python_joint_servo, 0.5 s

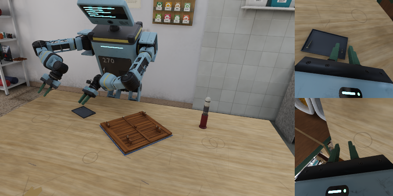R joints 104 58 -101 123 -141 93 -133, 492 -352 135, 46 -45 -77, -24 77 -59, 28. L joints 84 -4 -112 105 2 -87 -80, 375 -147 48, 74 -33 -59, -41 -91 0, 28. Torso joints 435. Base. Camera 1441 574 646, -89 -20 -41, -24 97 4
right.servo_j([1.819, 1.018, -1.762, 2.142, -2.467, 1.620, -2.325])
right.gripper.move(0.028)
left.servo_j([1.467, -0.071, -1.959, 1.825, 0.041, -1.520, -1.405])
left.gripper.move(0.028)
torso.move(0.435)
base.move(0.000, 0.000, 0.000)

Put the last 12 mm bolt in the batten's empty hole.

left.servo_j([1.433, -0.066, -1.995, 1.774, -0.001, -1.475, -1.381])
left.gripper.move(0.007)
